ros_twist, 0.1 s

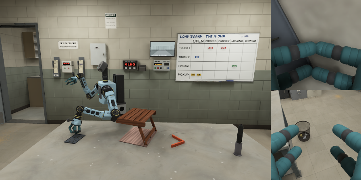R 442 -270 360, 66 67 -34, 71 -70 0, 45, tips 18 -31 131, 19 31 131, -19 31 131, -19 -31 131. L 425 435 8, 33 17 -93, 43 -90 -1, 0, tips 19 6 109, 19 -6 109, -19 -12 111, -19 2 106. Base. Camera 407 1819 625, -37 -91 -18, -93 37 0

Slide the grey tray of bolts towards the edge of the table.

right_twist: {linear: {x: 0.000, y: 0.000, z: 0.000}, angular: {x: 0.00, y: 0.00, z: 0.00}}
right_gripper: {position: 0.046}
right_thumb: {thumb_x: 0.000, thumb_y: 0.000, thumb_z: 0.000}
right_index: {index_x: 0.000, index_y: 0.000, index_z: 0.000}
right_middle: {middle_x: 0.000, middle_y: 0.000, middle_z: 0.000}
right_ring: {ring_x: 0.000, ring_y: 0.000, ring_z: 0.000}
left_twist: {linear: {x: 0.006, y: -0.074, z: 0.000}, angular: {x: 0.00, y: 0.00, z: 0.00}}
left_gripper: {position: 0.000}
left_thumb: {thumb_x: 0.000, thumb_y: 0.000, thumb_z: 0.000}
left_index: {index_x: 0.000, index_y: 0.000, index_z: 0.000}
left_middle: {middle_x: 0.000, middle_y: 0.000, middle_z: 0.000}
left_ring: {ring_x: 0.000, ring_y: 0.000, ring_z: 0.000}
cmd_vel: {linear: {x: 0.000, y: 0.000}, angular: {z: 0.00}}
